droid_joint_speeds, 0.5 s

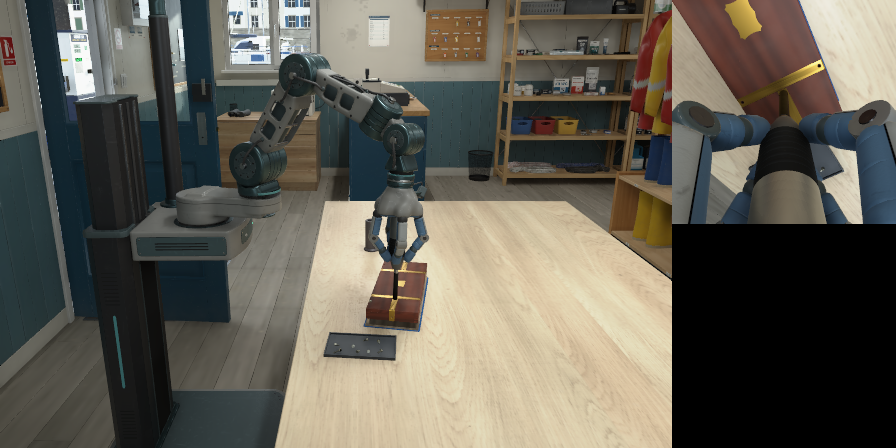R joints 14 16 27 97 9 57 46, 553 -266 918, -6 -6 -100, 12 -99 5, 25, tips 0 -27 156, 29 0 156, 0 16 157, -15 0 157. Torso joints 578. Base. Camera 430 -1495 1374, -1 95 -30, 100 1 -1

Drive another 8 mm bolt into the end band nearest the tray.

[0.00, 0.00, -0.03, -0.01, 0.01, 0.04, -0.01, 0.94, 0.000, 0.000, 0.000, 0.000, 0.000, 0.000, 0.000, 0.000, 0.000, 0.000, 0.000, 0.000, 0.000, 0.000, 0.000, 0.000]
